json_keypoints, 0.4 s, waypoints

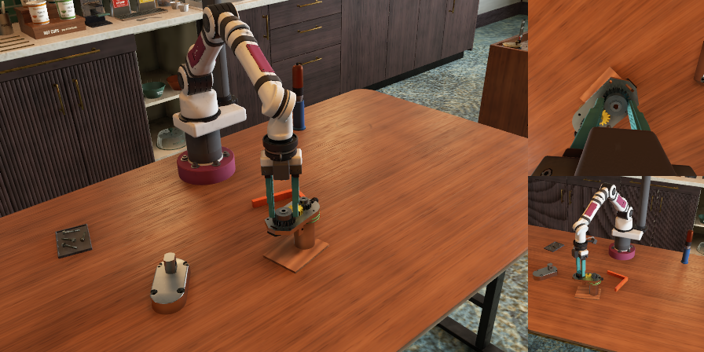R 482 -98 132, 0 0 -100, -64 -77 0, 38. Camera 1208 -676 737, -70 52 -49, 61 79 -5
{"arm": {"points": [482.2, -98.4, 252.3, 500.4, -75.6, 132.3, 463.3, -120.1, 132.2]}}

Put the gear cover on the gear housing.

{"arm": {"points": [482.2, -98.4, 255.8, 503.2, -72.3, 135.8, 460.5, -123.5, 135.7]}}
